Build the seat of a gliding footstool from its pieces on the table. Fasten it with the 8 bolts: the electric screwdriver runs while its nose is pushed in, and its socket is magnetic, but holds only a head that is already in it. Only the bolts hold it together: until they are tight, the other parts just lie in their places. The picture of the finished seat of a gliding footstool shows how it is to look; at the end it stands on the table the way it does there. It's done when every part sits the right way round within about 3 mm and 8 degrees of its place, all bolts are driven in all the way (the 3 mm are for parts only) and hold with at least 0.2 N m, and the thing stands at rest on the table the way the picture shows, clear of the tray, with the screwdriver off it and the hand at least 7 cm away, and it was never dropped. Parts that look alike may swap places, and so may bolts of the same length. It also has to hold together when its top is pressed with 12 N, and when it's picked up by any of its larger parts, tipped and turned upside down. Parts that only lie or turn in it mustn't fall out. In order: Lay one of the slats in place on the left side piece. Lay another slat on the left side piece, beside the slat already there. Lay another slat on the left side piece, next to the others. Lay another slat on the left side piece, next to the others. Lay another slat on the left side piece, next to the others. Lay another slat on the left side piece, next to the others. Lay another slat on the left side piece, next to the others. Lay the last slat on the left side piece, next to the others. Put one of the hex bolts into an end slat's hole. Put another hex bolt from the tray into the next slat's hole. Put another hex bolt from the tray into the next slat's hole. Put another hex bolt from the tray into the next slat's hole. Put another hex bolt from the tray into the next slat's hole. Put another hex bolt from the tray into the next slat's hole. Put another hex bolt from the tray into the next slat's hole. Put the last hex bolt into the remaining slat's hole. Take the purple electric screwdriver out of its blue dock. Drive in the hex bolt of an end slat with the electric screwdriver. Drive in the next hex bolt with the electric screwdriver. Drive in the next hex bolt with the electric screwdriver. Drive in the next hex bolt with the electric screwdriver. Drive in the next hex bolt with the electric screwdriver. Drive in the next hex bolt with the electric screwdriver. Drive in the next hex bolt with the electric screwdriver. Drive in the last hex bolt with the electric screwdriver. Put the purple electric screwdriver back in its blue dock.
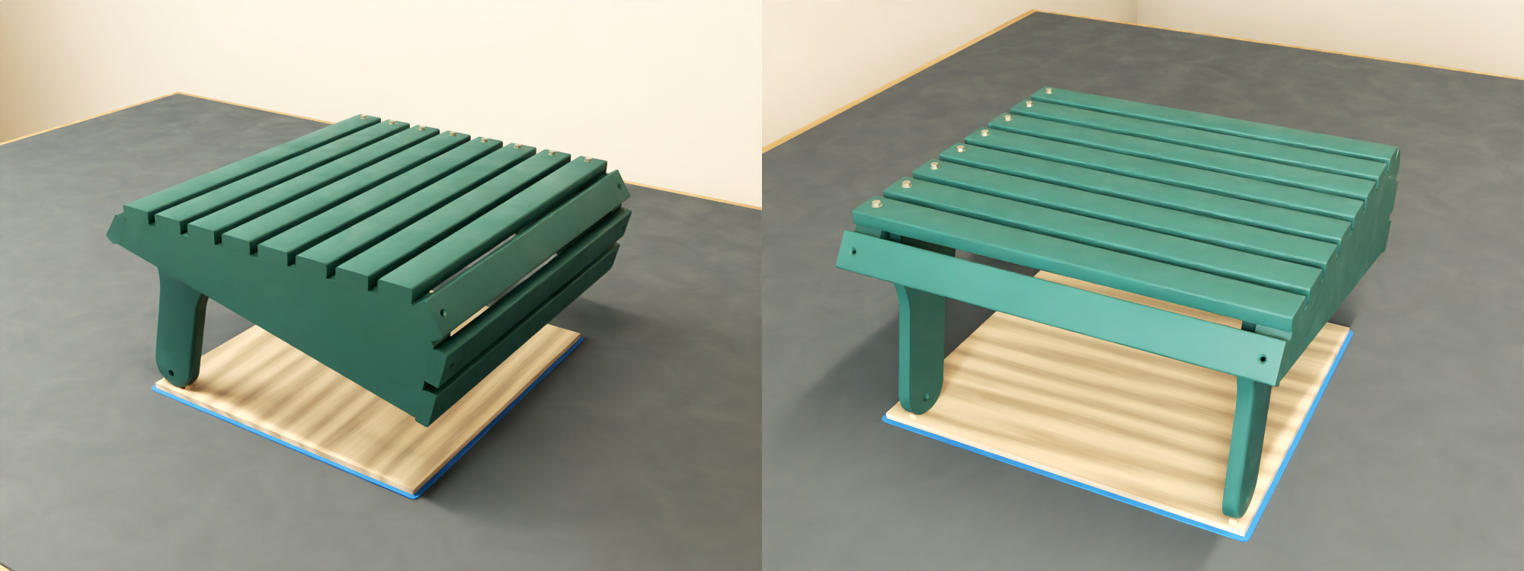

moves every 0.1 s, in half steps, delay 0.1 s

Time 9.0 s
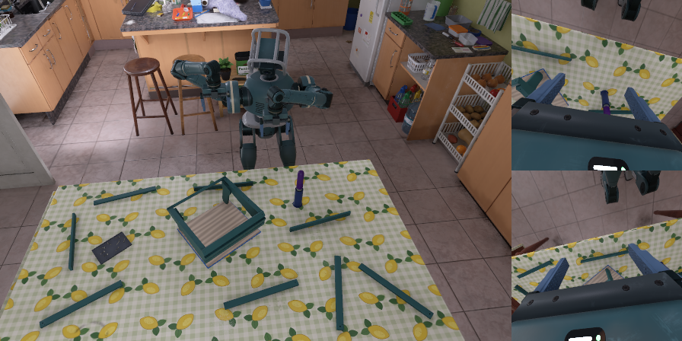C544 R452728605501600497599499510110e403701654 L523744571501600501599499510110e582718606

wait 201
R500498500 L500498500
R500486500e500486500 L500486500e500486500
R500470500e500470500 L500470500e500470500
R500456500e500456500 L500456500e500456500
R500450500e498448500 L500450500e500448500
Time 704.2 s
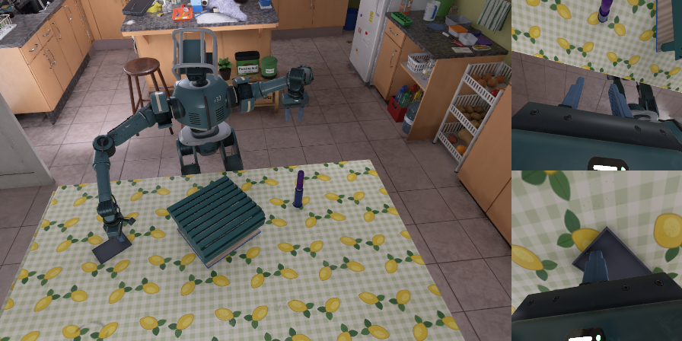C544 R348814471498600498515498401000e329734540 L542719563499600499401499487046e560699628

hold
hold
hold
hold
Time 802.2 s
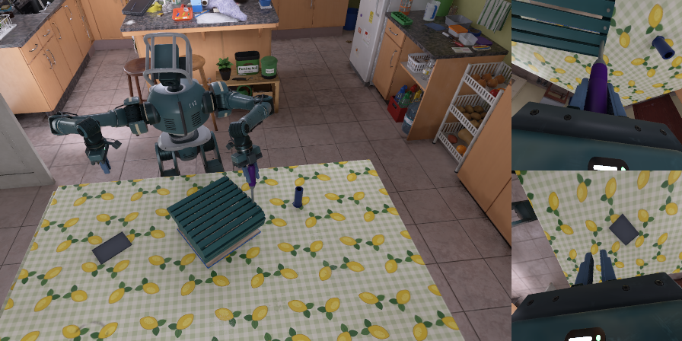C544 R349731499498600499515499401014e292704543 L497736487523592470581499559031e510704571

hold
Le503522495
L500510500
hold
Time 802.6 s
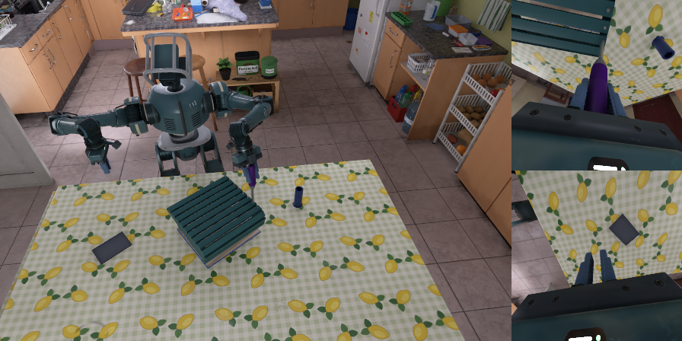C544 R349731499498600499515499401014e292704543 L497736487523593470581499559031e509706571

L500510500
L500512498
L500514498
hold
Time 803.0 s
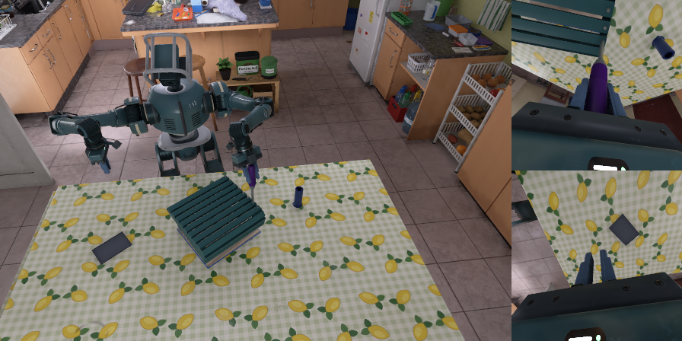C544 R349731499498600499515499401014e292704543 L498736487523592470581499559031e510707571

L500514500
hold
L500514498
L500514498
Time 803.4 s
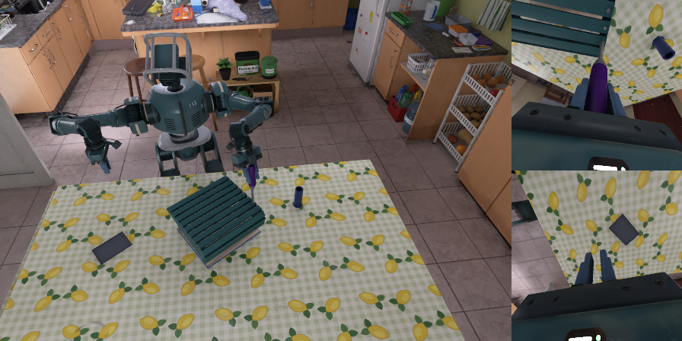C544 R349731499498600499515499401014e292704543 L497736487523592470581499559031e510707571

L500516498
hold
hold
hold
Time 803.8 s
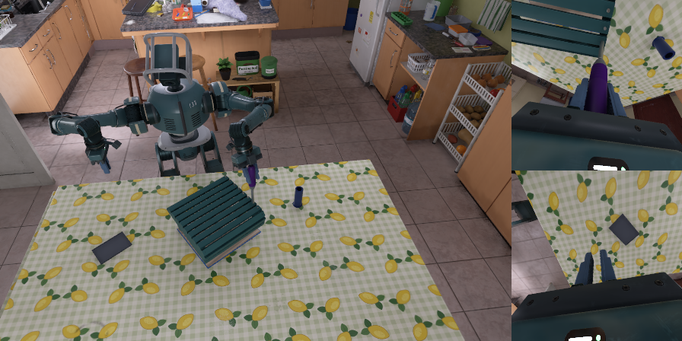C544 R349731499498600499515499401014e292704543 L497737487523592470581499559031e510707571

hold
L500516500
hold
hold
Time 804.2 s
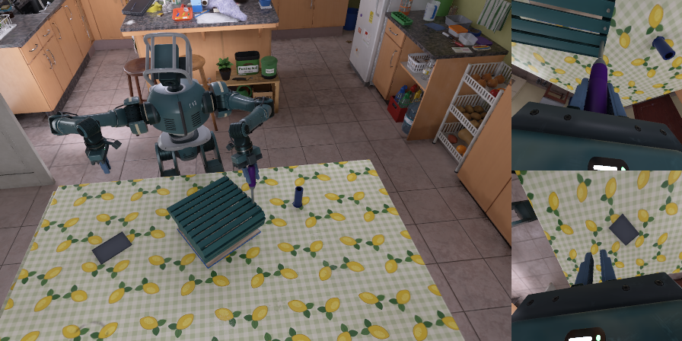C544 R349731499498600499515499401014e292704543 L497737487523592470581499559031e510707571

L500516498
hold
hold
hold
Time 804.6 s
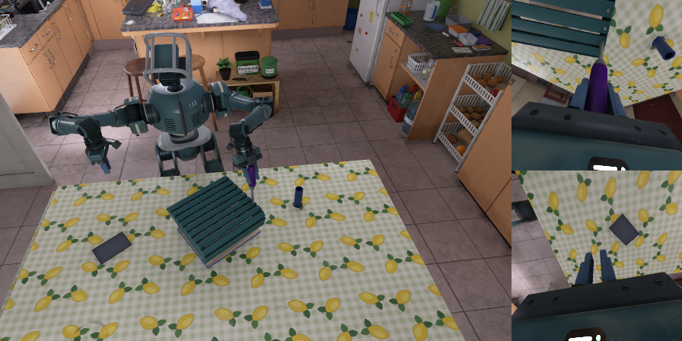C544 R349731499498600499515499401014e292704543 L497737487523592470581499559031e510707571

L500516498
hold
hold
hold
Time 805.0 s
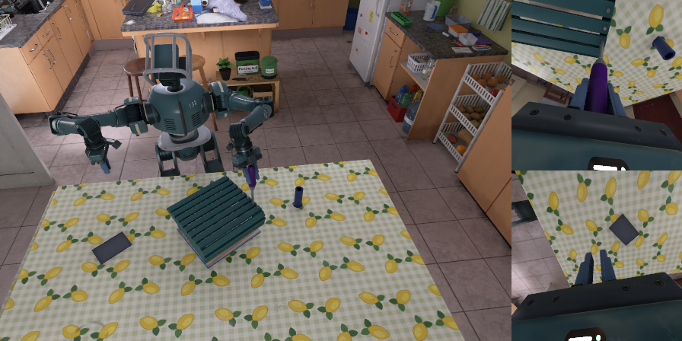C544 R349731499498600499515499401014e292704543 L497737487523592470581499559031e510707571

L500516498
hold
hold
hold
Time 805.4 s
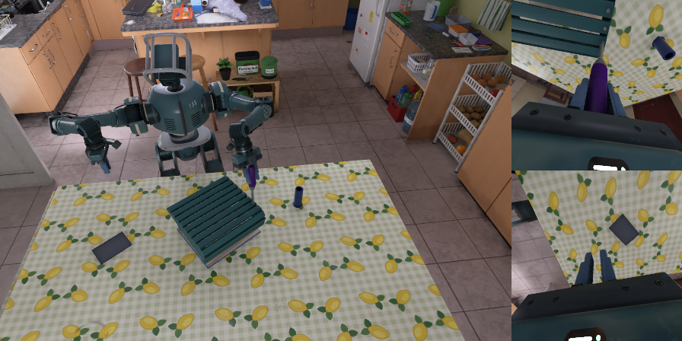C544 R349731499498600499515499401014e292704543 L497737487523592470581499559031e510707571

L500516500
hold
L500516498
hold
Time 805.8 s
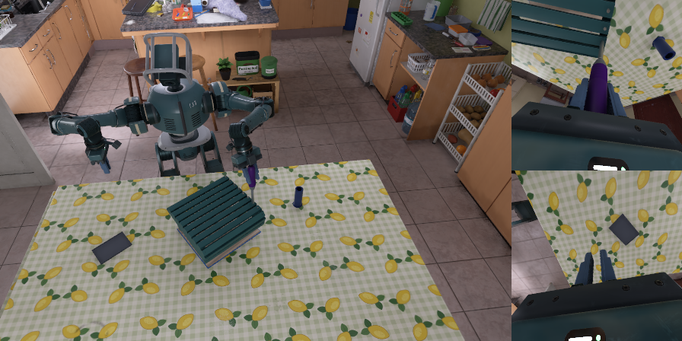C544 R349731499498600499515499401014e292704543 L497737487524592470581499559031e510707571

L500516498
hold
hold
hold
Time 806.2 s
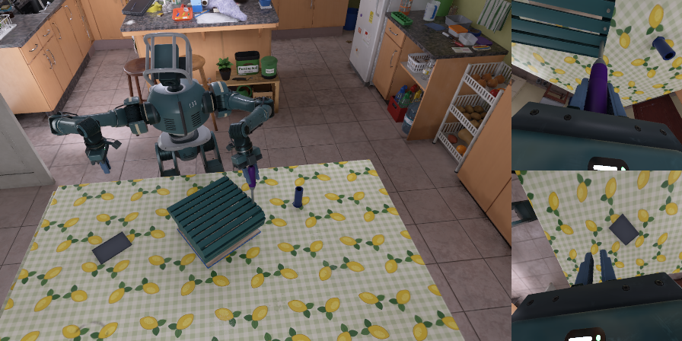C544 R349731499498600499515499401014e292704543 L498737487523592470581499559031e510707571

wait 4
L500518498
hold
L500516498
hold
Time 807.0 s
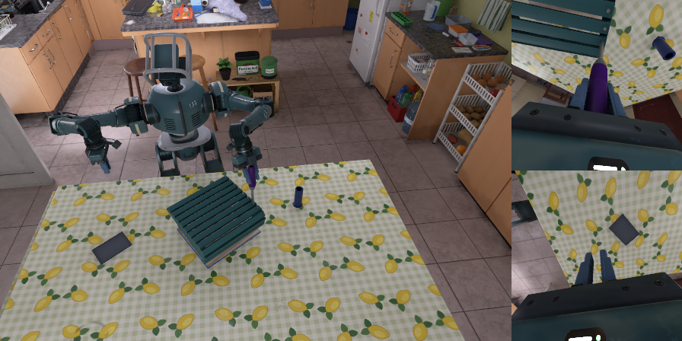C544 R349731499498600499515499401014e292704543 L497737487523592470581499559031e510707571

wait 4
Le505518497
hold
hold
L500504498
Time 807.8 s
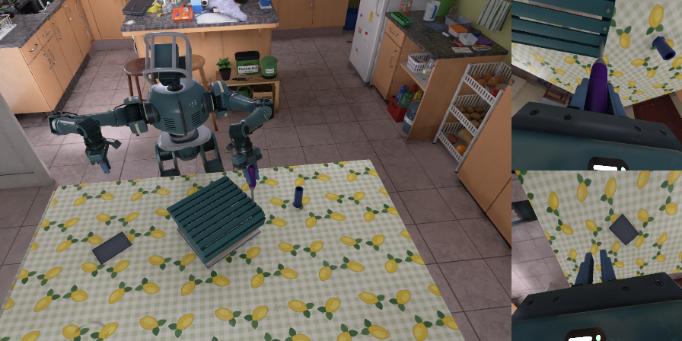C544 R349731499498600499515499401014e292704543 L497737487523592470581499559031e510709570

L500490500
L495482505
L489476514
L482476523
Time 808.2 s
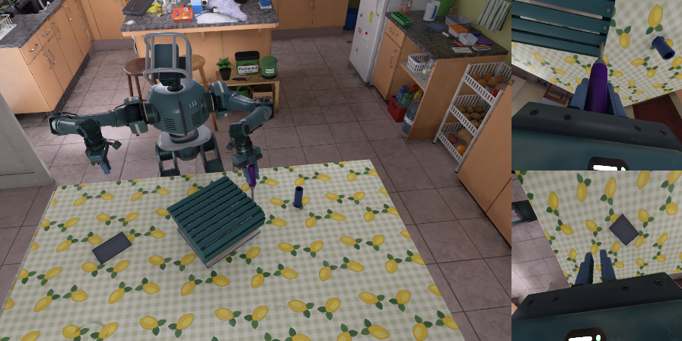C544 R349731499498600499515499401014e292704543 L497736487523593470581499559031e510708570

L482490525
L488500516
hold
L498498501
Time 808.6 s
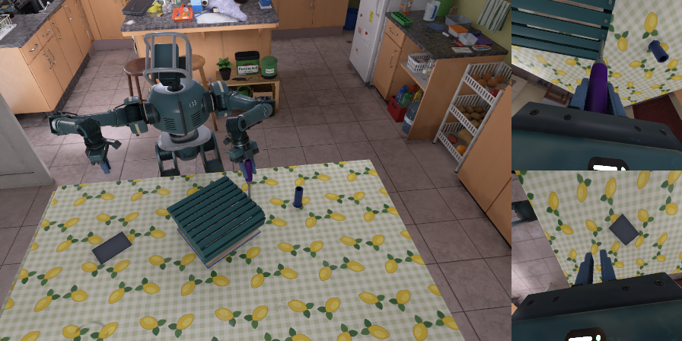C544 R349731499498600499515499401014e292704543 L494733492523593470581499559031e511707572

hold
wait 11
L497500503
L494500507
L494500509
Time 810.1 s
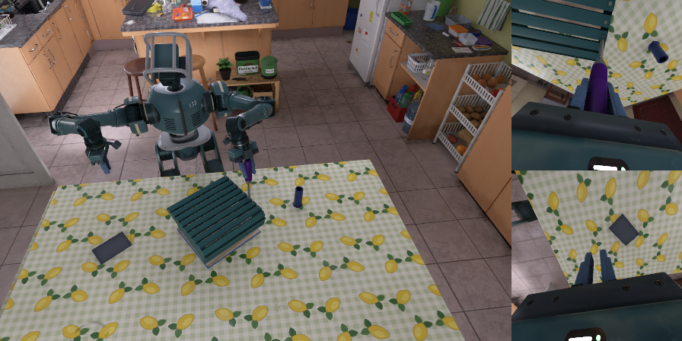C544 R349731499498600499515499401014e292704543 L494733492523593470581499559031e511707572

L494502507
L497502505
L500504502
L500498500
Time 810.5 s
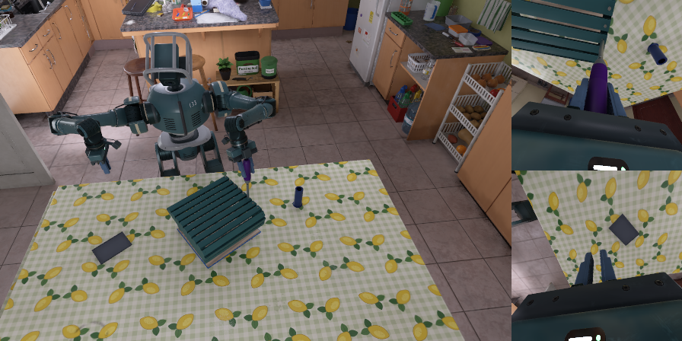C544 R349731499498600499515499401014e292704543 L493734493523593470581499559031e512707573

hold
hold
hold
hold
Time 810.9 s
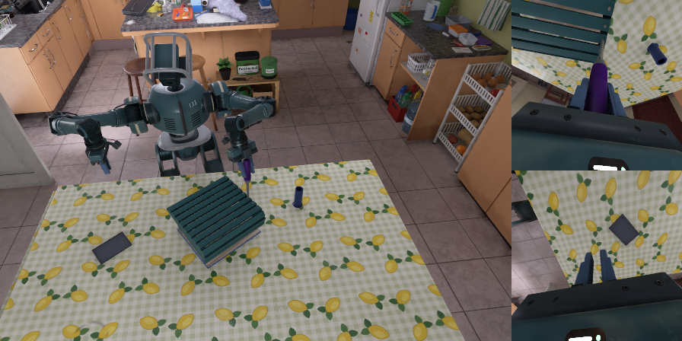C544 R349731499498600499515499401014e292704543 L493734493523593471581499559031e512707573

hold
hold
hold
hold
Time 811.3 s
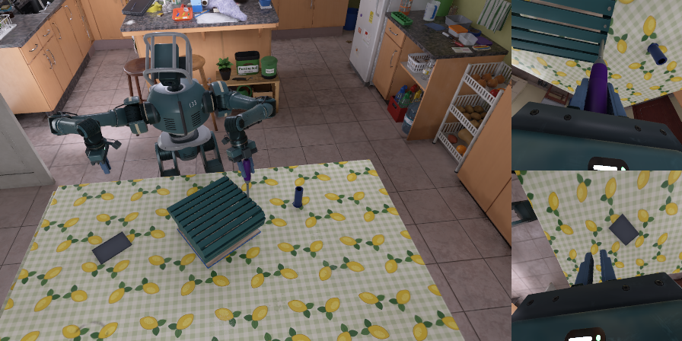C544 R349731499498600499515499401014e292704543 L493734493523593470581499559031e512707573

L500504500
L500508500
L502512500
L504512501
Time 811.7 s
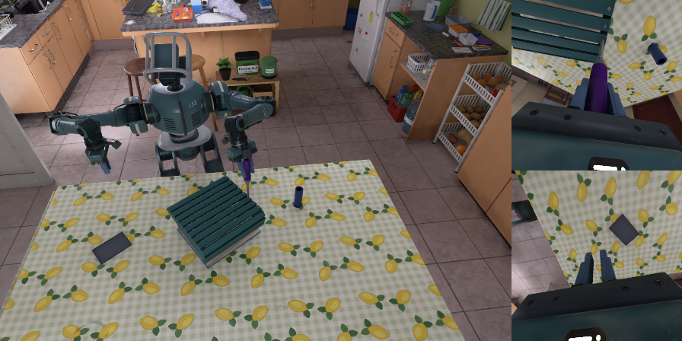C544 R349731499498600499515499401014e292704543 L493734493523593470581499559031e512707573

hold
L503510503
hold
L502510500
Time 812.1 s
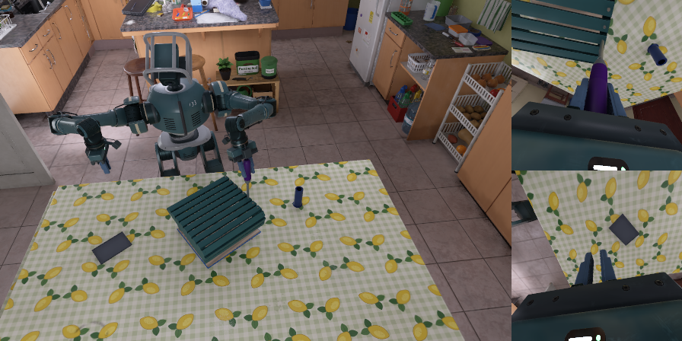C544 R349731499498600499515499401014e292704543 L493734494522593470581499559031e513708573

L501508502
L499508504
hold
L500510502
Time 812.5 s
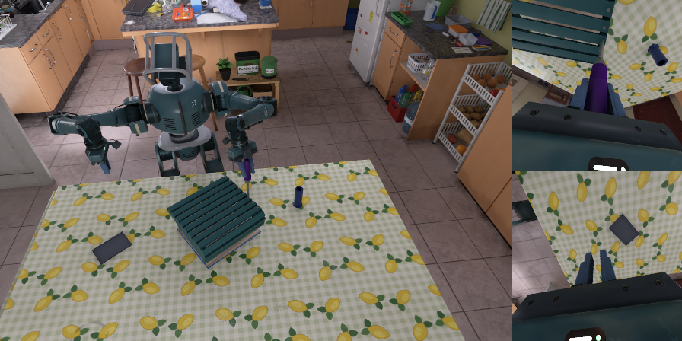C544 R349731499498600499515499401014e292704543 L493735494522593469581500559031e513708574

L498510501
L498510500
L496510499
L499510498
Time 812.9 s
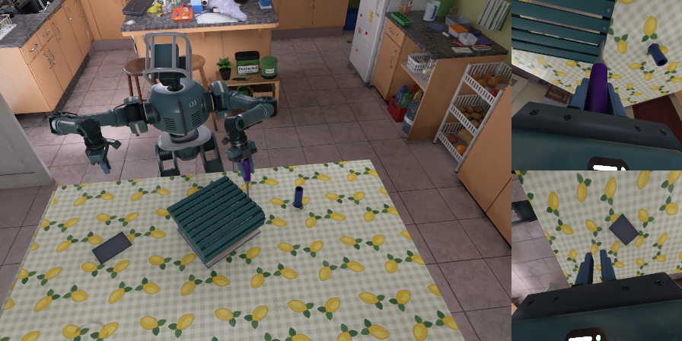C544 R349731499498600499515499401014e292704543 L492735494523592469581499559031e513708574

L499510498
L499512498
L499512496
L501510496
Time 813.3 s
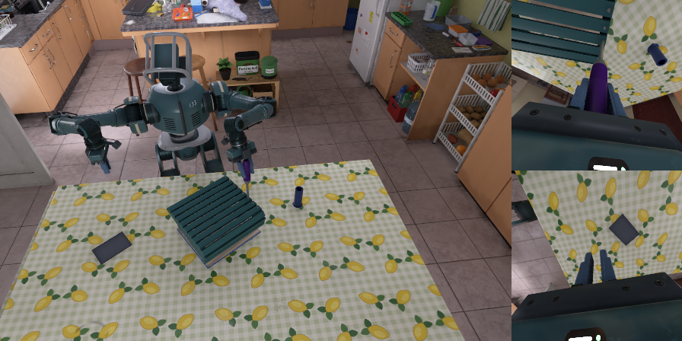C544 R349731499498600499515499401014e292704543 L492735494523592470581499559031e513708573

L503510497
hold
L502510500
hold
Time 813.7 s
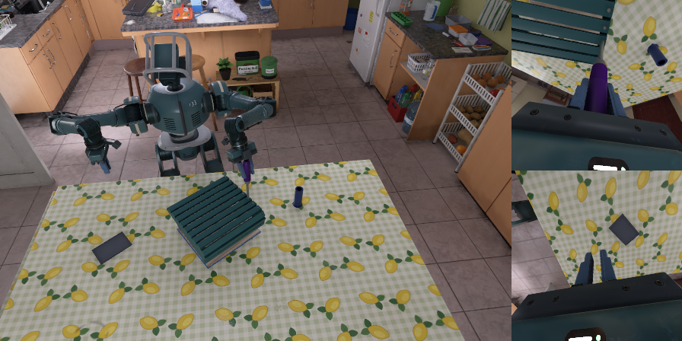C544 R349731499498600499515499401014e292704543 L492735494523593470581499559031e513708573

hold
L500510500
hold
hold
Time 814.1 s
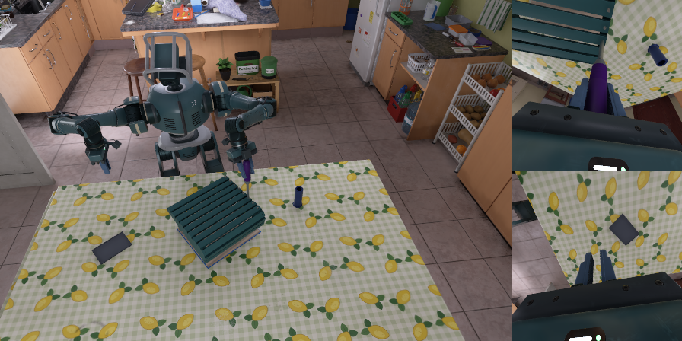C544 R349731499498600499515499401014e292704543 L492736494523593470581499559031e513708573

hold
hold
hold
hold
